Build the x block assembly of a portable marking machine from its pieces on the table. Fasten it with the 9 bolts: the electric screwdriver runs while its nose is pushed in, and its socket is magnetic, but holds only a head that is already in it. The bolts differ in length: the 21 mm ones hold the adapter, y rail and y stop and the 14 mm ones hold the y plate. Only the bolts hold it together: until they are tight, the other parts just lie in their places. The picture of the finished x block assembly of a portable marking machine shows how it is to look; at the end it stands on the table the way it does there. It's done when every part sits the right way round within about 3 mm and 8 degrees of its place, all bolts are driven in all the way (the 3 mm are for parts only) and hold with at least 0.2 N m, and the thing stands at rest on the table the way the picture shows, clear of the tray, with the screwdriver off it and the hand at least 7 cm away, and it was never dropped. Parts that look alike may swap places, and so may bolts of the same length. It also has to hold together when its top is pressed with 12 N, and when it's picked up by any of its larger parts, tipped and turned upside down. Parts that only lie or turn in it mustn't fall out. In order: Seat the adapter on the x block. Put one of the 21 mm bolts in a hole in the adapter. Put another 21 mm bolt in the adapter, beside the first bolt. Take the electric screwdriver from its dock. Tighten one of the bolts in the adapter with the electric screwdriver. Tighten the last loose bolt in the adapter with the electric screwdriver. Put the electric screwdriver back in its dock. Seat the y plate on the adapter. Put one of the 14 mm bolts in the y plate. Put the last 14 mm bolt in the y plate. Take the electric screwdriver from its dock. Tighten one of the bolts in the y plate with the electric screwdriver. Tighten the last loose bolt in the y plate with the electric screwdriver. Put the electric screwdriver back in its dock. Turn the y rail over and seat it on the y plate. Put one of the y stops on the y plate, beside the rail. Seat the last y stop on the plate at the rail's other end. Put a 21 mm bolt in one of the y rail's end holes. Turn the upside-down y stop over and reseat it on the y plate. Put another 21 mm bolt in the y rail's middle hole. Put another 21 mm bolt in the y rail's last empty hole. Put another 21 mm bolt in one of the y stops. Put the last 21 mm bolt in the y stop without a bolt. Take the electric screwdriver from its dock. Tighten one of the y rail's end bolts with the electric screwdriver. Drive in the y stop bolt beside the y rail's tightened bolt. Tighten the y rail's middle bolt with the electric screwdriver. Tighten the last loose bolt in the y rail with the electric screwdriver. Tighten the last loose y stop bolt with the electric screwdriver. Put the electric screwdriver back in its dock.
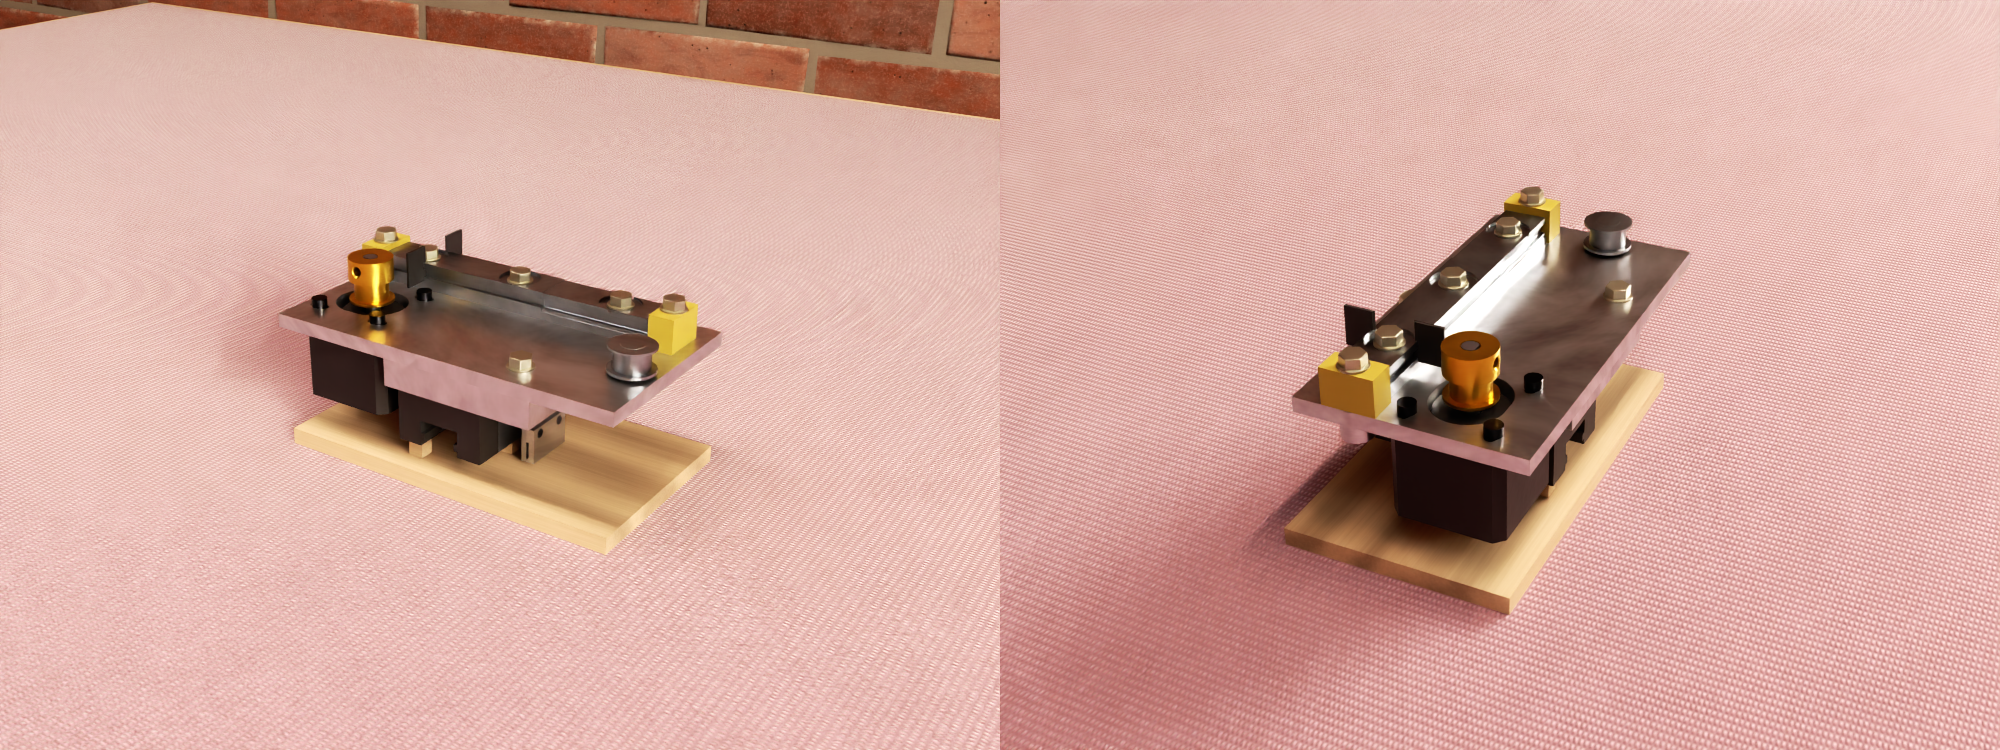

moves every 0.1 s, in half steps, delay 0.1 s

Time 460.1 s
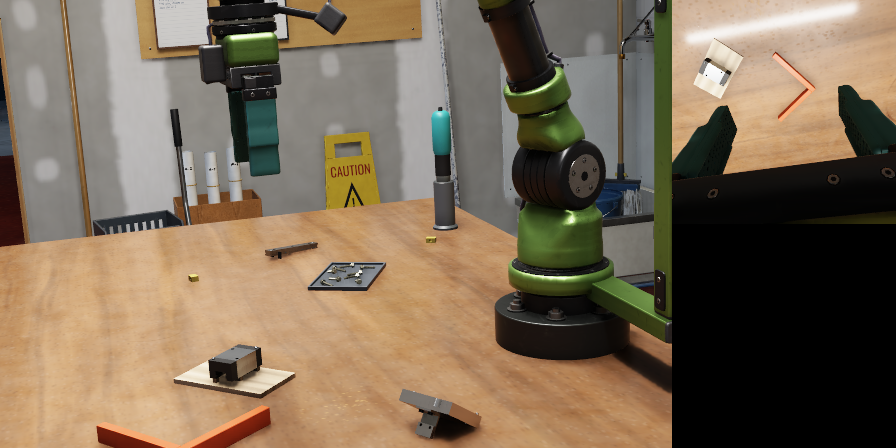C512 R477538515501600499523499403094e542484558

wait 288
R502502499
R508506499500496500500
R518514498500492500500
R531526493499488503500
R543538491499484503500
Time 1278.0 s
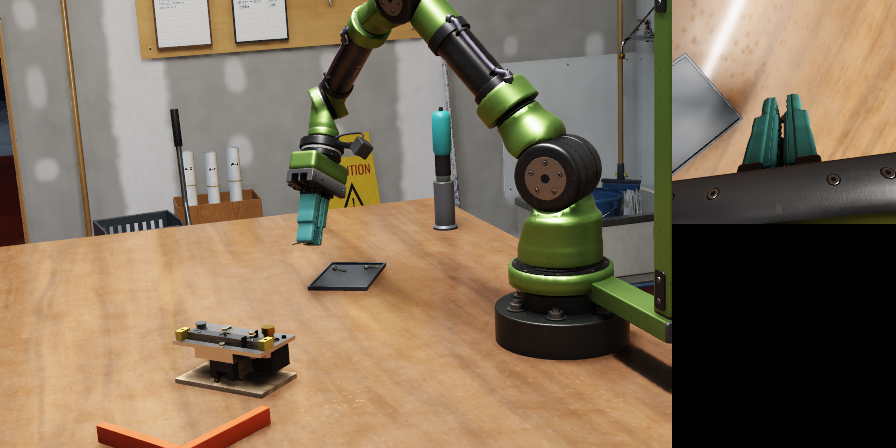C512 R483588635481586453446450432008e525497604

R466480400454518472500
R466480400454516468500
R466482400455514463500
R468486399455510459500
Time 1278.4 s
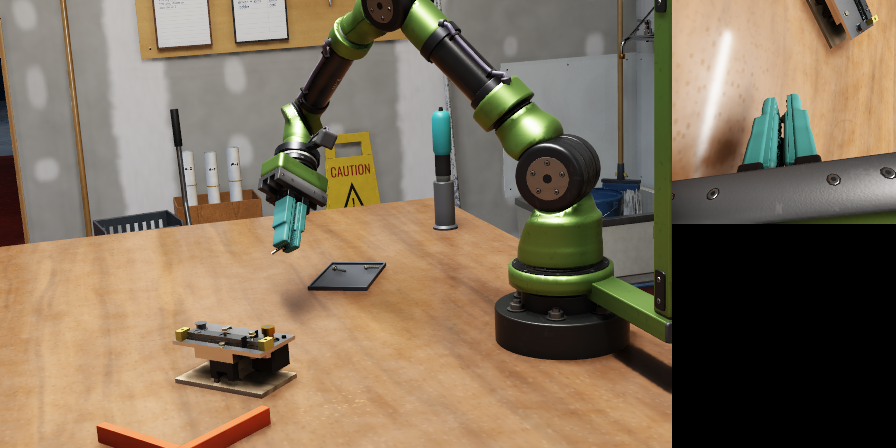C512 R476583613488568428428444459008e520500602

R472490399458506454500e455536488
R476494403461502450500
R478496404464500447500
R479496407468496446500
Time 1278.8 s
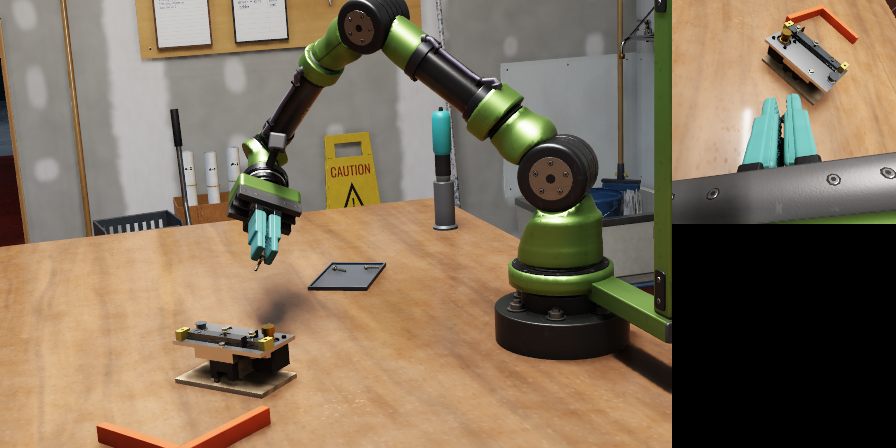C512 R470581592503545411410462478008e511507600

R484496419474494450500
R486498437479494459500
R491502457485496471500
R495502474491498482500
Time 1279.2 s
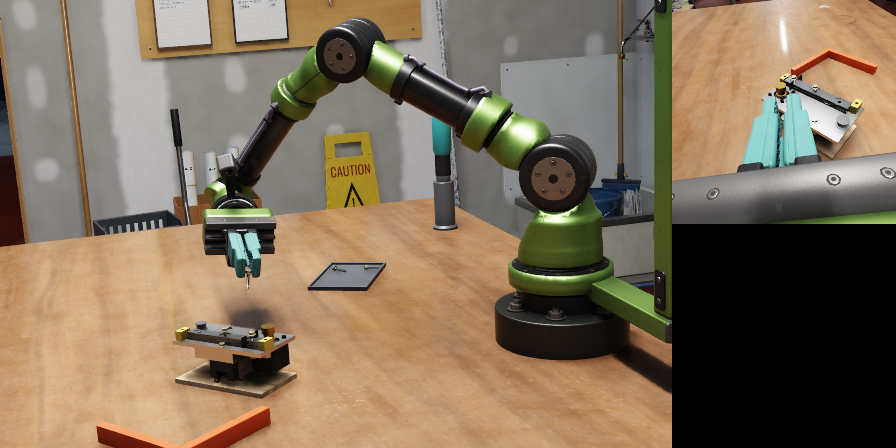C512 R467580575519522404403493479008e504516597

R498502488
R499500496499500498500
hold
hold
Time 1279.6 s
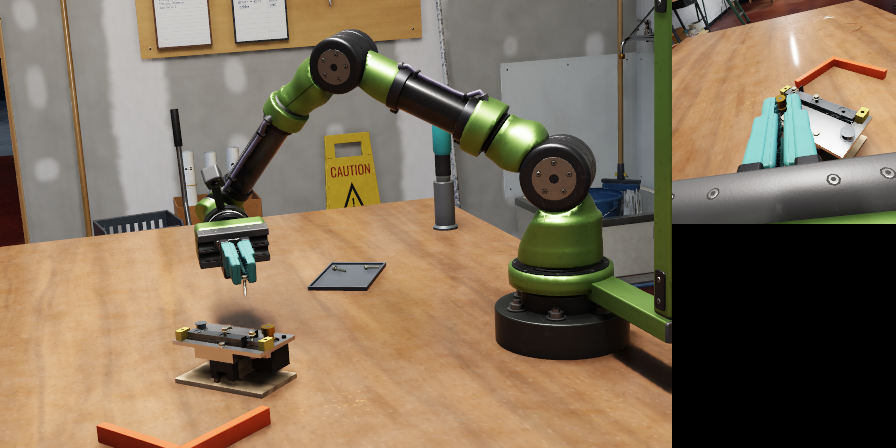C512 R466581571522516404402501478008e502518597

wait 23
R497502497
R493504492
R485506482
R479508476
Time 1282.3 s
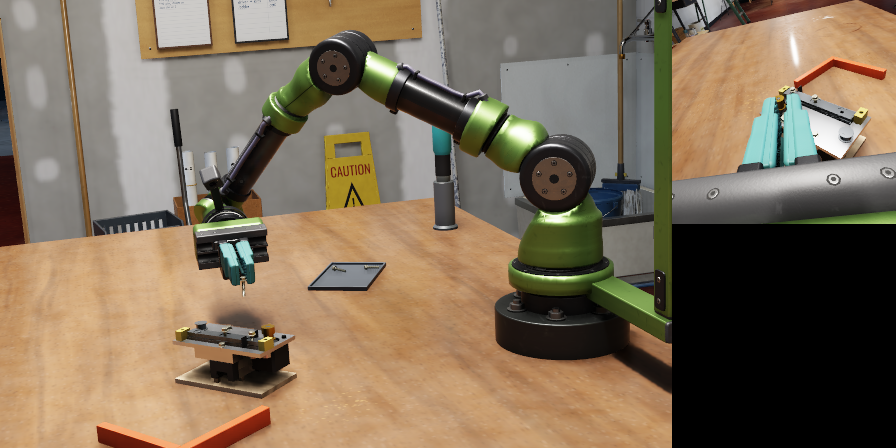C512 R465581570522516404402500478008e502519596

R471510468
R465512462
R464514460
R465512462
